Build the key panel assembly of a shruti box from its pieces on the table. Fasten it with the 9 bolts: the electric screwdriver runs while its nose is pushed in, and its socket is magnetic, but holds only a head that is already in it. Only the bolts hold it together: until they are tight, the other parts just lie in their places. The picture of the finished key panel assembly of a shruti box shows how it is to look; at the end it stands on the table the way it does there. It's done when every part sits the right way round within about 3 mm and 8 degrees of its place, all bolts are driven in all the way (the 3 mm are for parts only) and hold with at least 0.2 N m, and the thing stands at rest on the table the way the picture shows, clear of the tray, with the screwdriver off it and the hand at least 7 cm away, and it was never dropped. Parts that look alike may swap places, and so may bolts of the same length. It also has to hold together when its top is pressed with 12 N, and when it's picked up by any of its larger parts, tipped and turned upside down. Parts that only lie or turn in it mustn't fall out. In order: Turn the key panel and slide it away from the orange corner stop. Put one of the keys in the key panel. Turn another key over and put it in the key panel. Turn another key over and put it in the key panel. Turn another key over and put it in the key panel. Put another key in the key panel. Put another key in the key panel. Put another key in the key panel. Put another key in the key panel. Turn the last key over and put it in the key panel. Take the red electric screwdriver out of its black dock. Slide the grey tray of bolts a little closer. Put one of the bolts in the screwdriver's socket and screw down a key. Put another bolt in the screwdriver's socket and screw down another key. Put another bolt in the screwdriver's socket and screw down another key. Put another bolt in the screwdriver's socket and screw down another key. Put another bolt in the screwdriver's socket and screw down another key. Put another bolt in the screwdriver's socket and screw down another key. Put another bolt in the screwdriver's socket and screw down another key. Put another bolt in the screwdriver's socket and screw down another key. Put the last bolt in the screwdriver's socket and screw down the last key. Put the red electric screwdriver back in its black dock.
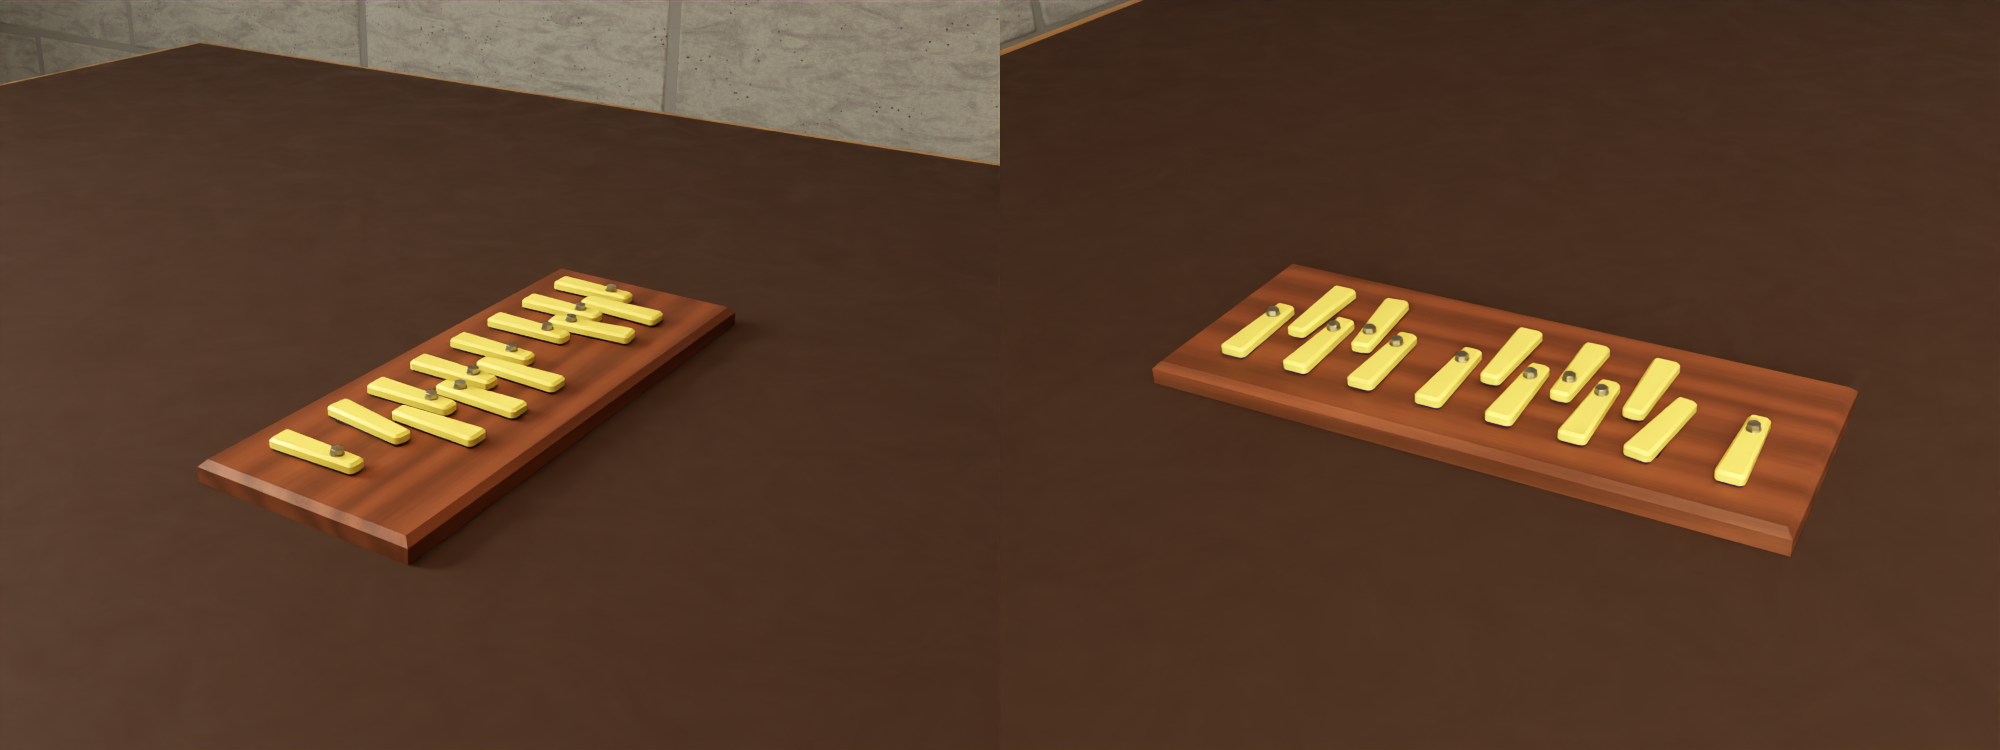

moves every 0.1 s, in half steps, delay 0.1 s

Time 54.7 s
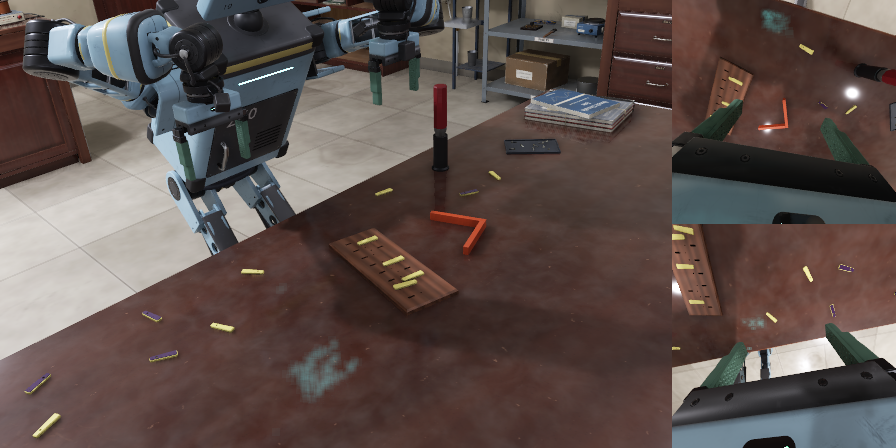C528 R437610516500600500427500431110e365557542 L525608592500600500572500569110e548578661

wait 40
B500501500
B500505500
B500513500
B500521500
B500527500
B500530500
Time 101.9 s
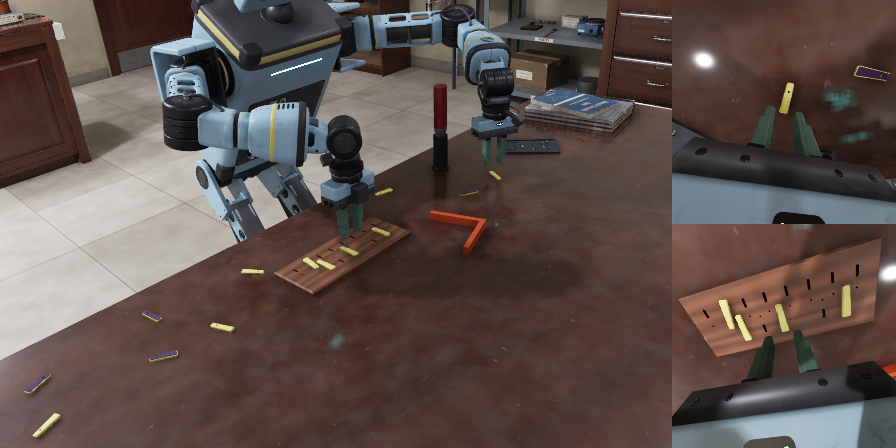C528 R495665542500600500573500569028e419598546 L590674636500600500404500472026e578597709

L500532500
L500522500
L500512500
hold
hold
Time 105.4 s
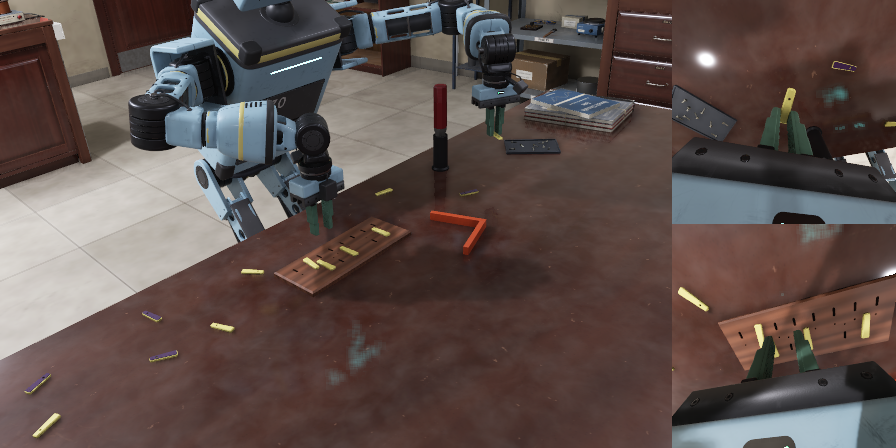C528 R478662545500600500573500569028e403596545 L590648635500600499404500472012e577589712

R447496511 L499404502
R453486509 L500392500
R451498512 L497404505
R453494511500500500503 L491410511
R453492511 L480432524
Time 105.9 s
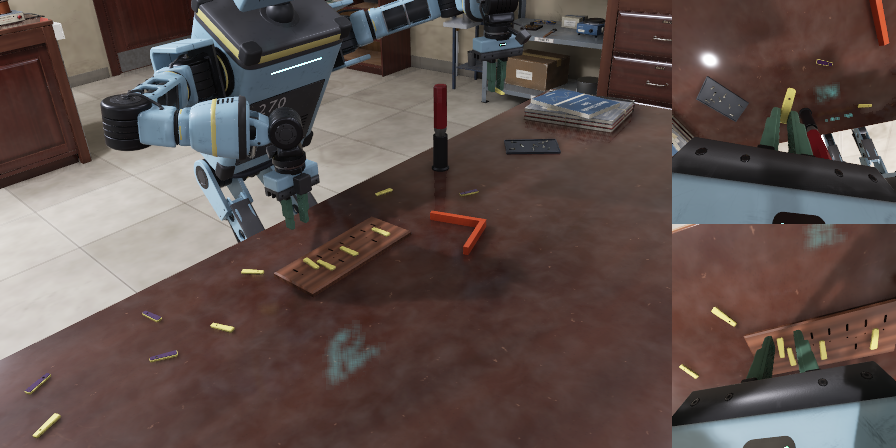C528 R466660548500600500573500569028e390595546 L590623636499600499404499472012e575578711

R457492510501500502495 L466454543e495478541
R460494507 L453472561
R471496506 L448488565
R479498506 L454498559
R488498503 L468498542
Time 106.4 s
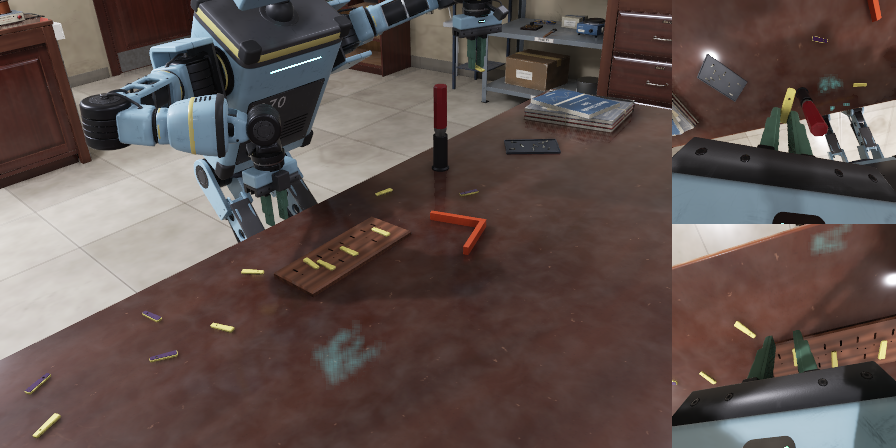C528 R455658550500600500573500569026e379595549 L578611650500600499404500472012e574574723

L482498524
L491498513
hold
hold
hold
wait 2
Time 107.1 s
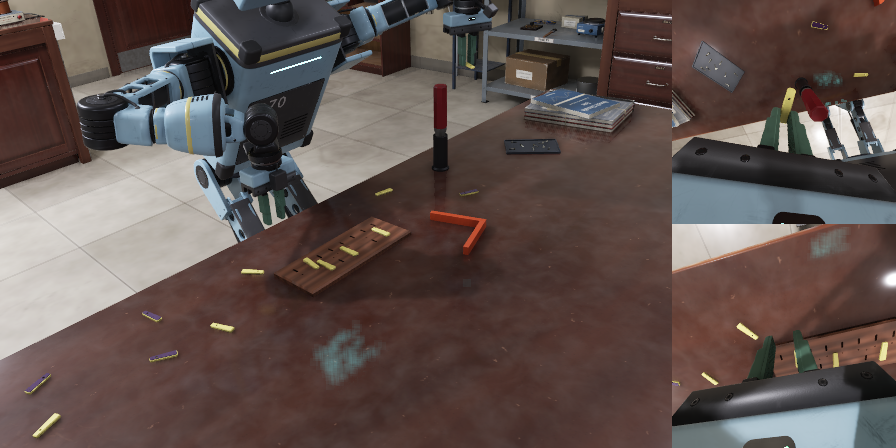C528 R454658551499600500573500569026e377595549 L575610655499600500404499472012e573575729

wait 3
B500499500
B500497500
B500493500
R499500498 B500490500
B500486500
B500483500
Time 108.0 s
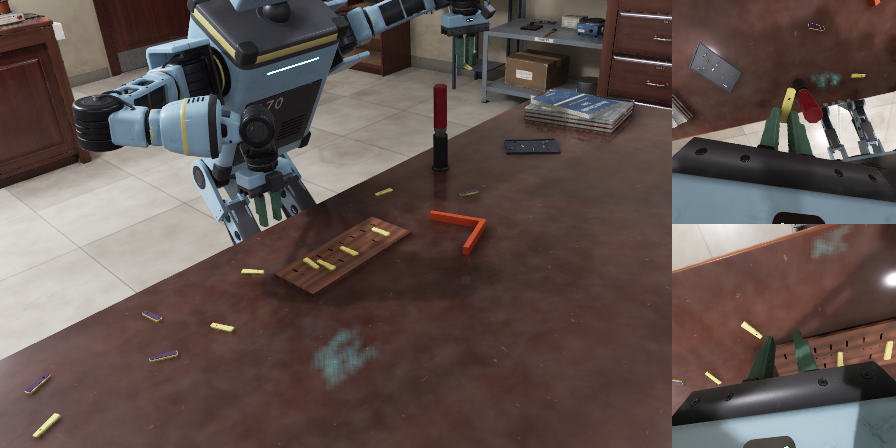C528 R451658548499600500573500569026e375595547 L572610653499600500404499472012e571575728

B500480500
B500477500
B500474500
B500472500
B500470500
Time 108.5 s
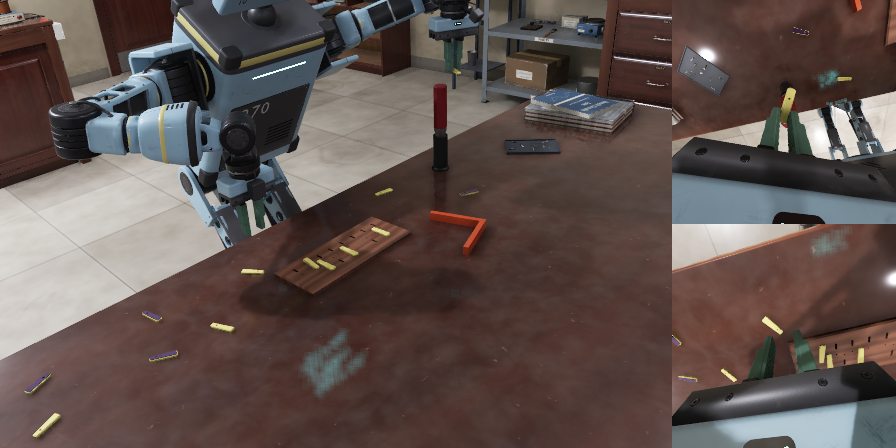C528 R444658541499600500573500569026e367595539 L564610645499600500404499472012e563575720

B500468500
B500466500
B500464500
B500463500
B500462500
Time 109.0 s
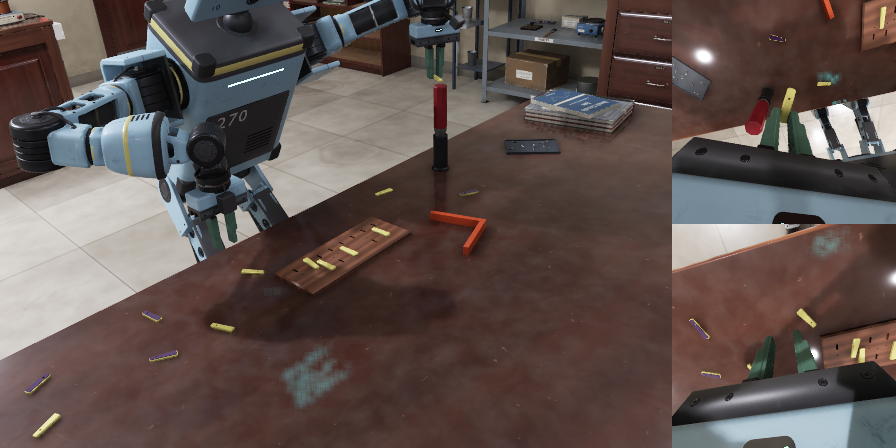C528 R429658527499600500573500569026e354595527 L550610631499600500404499472012e550575707

B500461500
B500461500
B500462500
B500463500
B500463500
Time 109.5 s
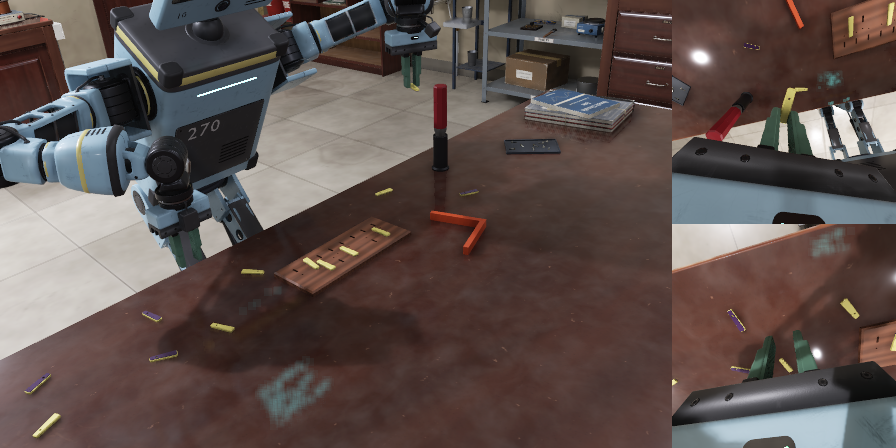C528 R413658512500600500573500569026e339595512 L534610617499600500404499472012e535575693

B500464500
B500465500
B500466499
B500468499
B500471500
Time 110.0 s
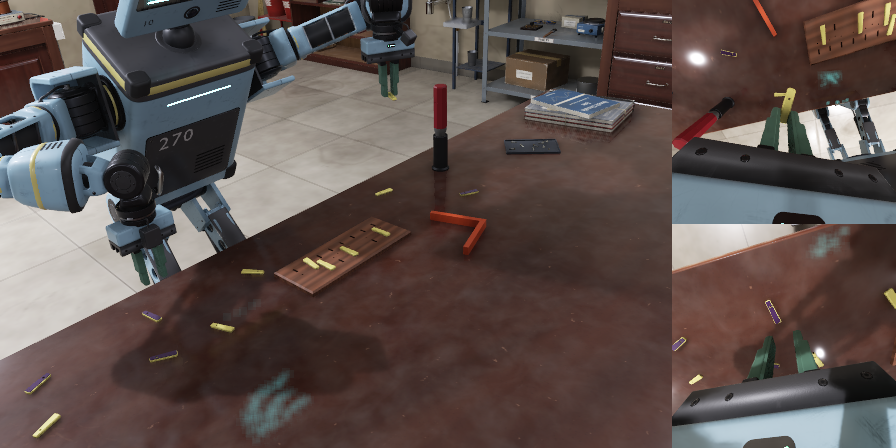C528 R399658499500600500573500569026e324595499 L520610603499600500404499472012e520575679

B500474501
B500476500
B500478500
B500482500
B500485500
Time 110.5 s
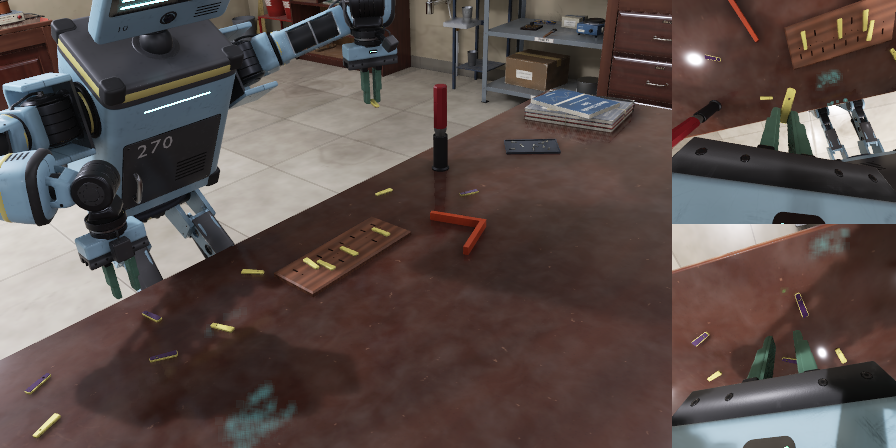C528 R389658489500600500573500569026e314595489 L510610594500600500404500472012e510575669

B500488500
B500492500
B500495500
hold
hold
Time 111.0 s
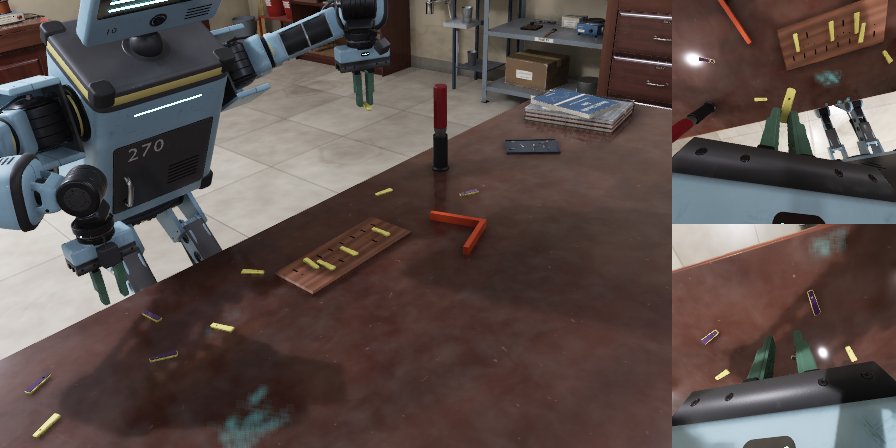C528 R386658486500600500573500569026e310595485 L507610590500600500404499472012e506575665

hold
hold
hold
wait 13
L499506498500498500500
L501516496500496500500
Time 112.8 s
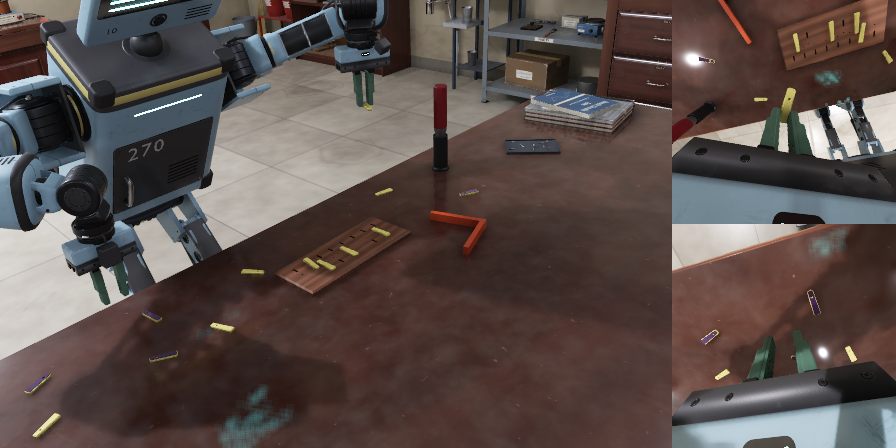C528 R386658486499600500573500569026e310595485 L507610591499600500404499472012e506575665

L502536491500492500500
L502556485500486500500
L500572479500482500500
L499582475499480498500
L499590473499478498500e507522481
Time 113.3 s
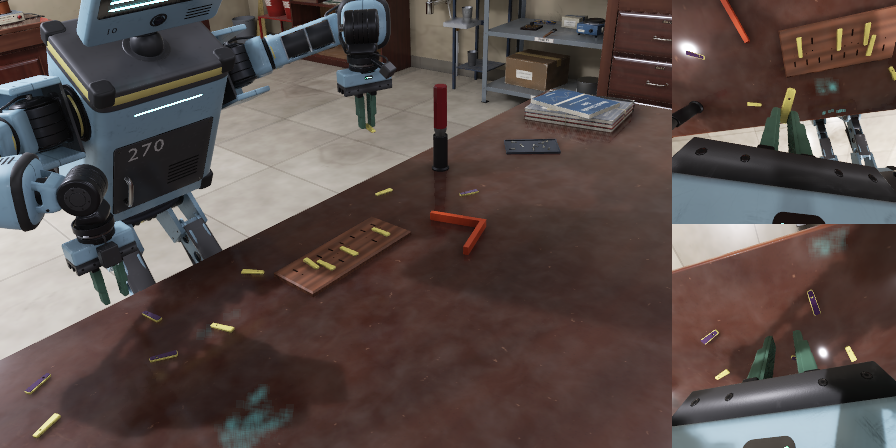C528 R386658486499600500573500569026e310595485 L507624587500600500408500460012e507579663

L499590473498478501500
L499588473498478501500
L499590475500476500500
L499590475500476500500
L499592475498478501500e504528470
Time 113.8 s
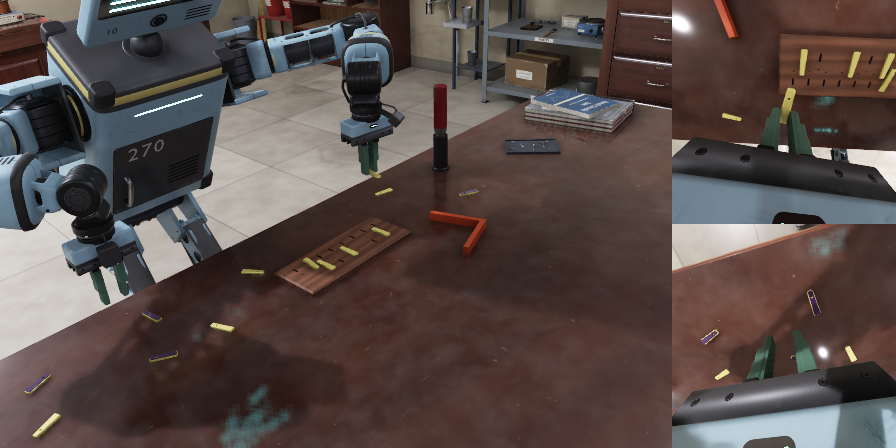C528 R386658486499600500573500569026e310595485 L507649579499600500419500441012e509587657

L497588476498480499500
L498578480499484498500
L500566485500488500500
L502548491500492500500
L501530498
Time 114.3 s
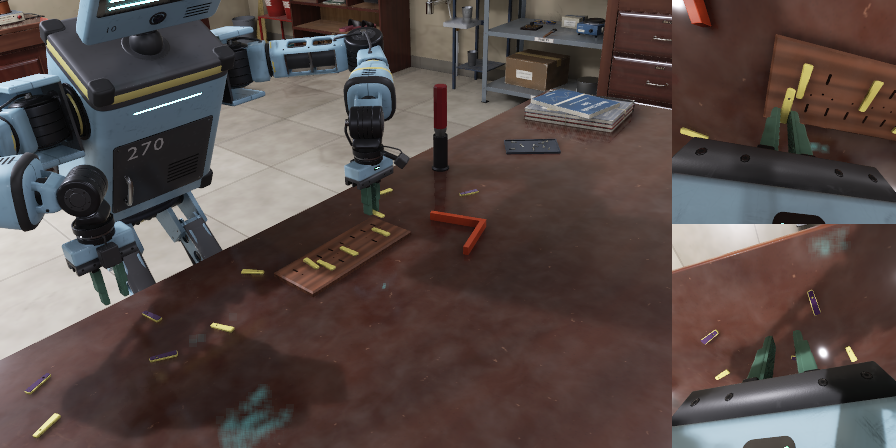C528 R386658486499600500573500569026e310594485 L507671574499600500429500429012e510595649

L500518500
L500508500
hold
hold
hold
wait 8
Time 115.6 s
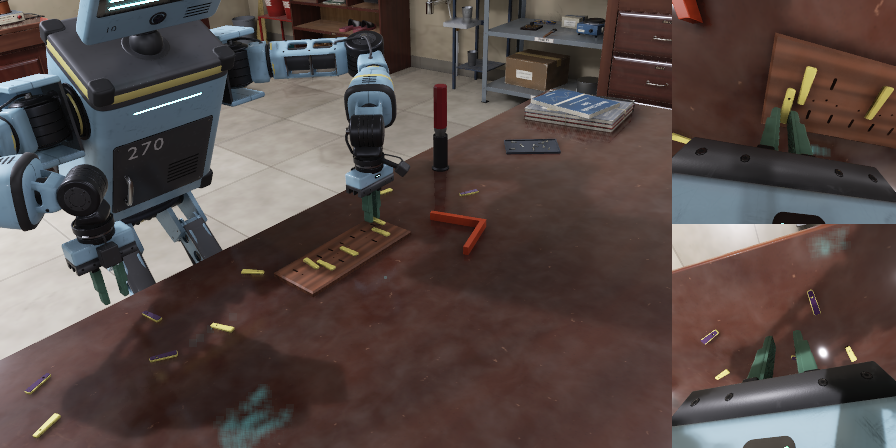C528 R386658486499600500573500569026e310594485 L507674574500600500430500429012e510597648

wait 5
L500502500
L500504500
L500506500
L498508501
L498510499
L498510499
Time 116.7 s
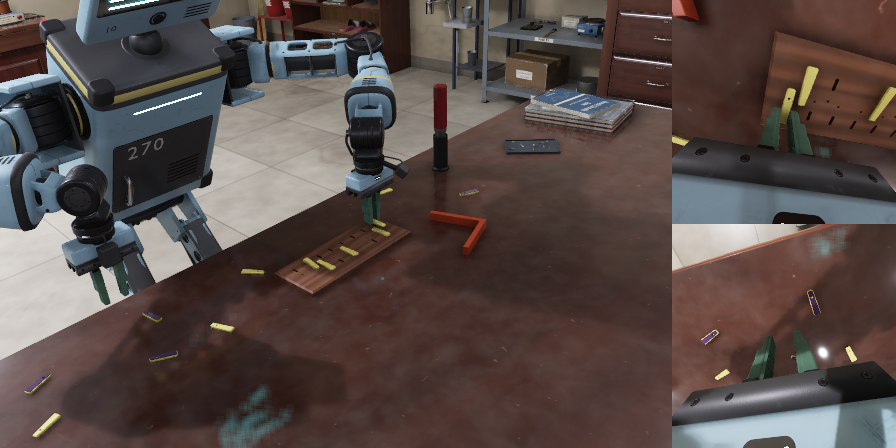C528 R386658486499600500573500569026e310594485 L507676574500600500430500429012e510598647

L500506500
L502504499
hold
hold
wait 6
L500500500500500500515
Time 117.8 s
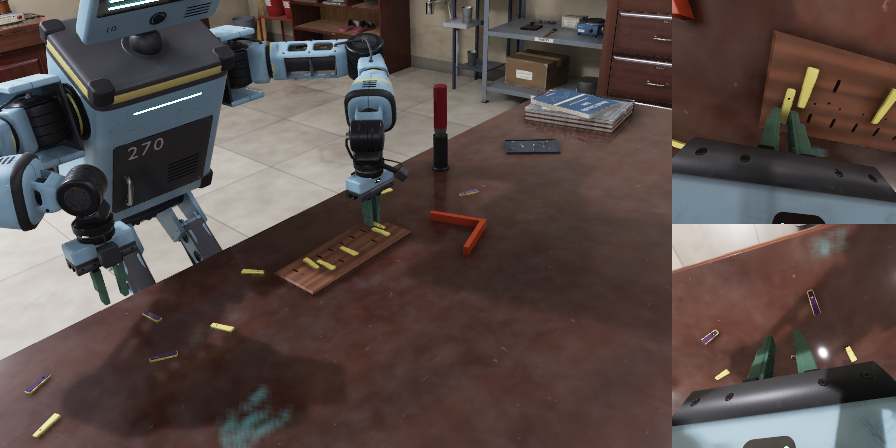C528 R386658486499600500573500569026e310594485 L507677574500600500430500429012e510598647

L500500500500500500506
hold
hold
L500498500
L498492501
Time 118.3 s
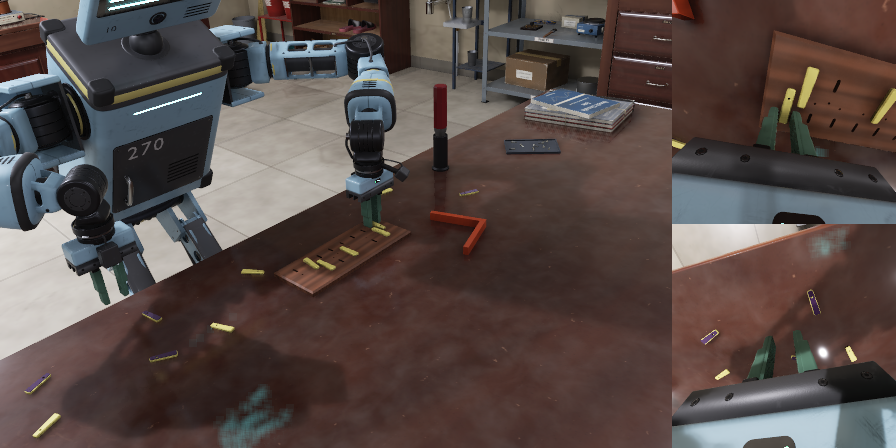C528 R386658486499600500573500569026e310594485 L507677574500600500430500429018e510598647

L498484501500500500505
L499474498
L499470498500500500508
L500474500
L501480502e501484504
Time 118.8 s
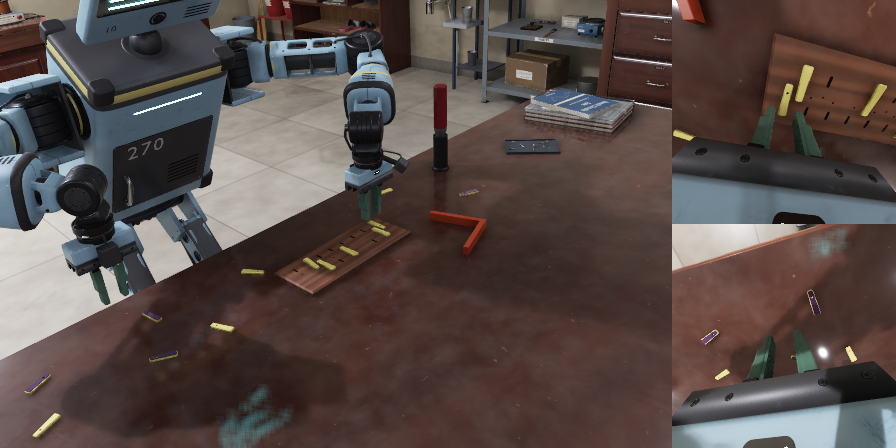C528 R386658486499600500573500569026e310594485 L506672574500600500430500429026e510596648

Re500504500
L500496500e500498500
hold
hold
hold
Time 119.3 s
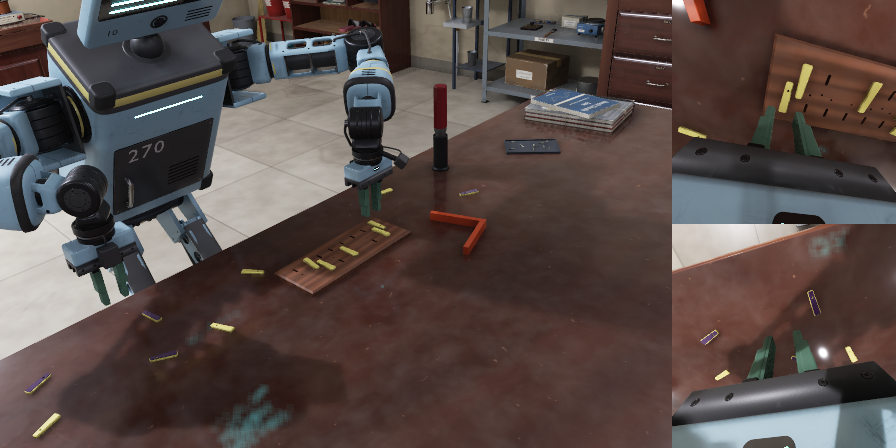C528 R386658486499600500573500569026e310596485 L506670574500600500430500429026e510595648

hold
hold
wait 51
R494500493500498500500
R484502486500494500500
R467504472500486500500
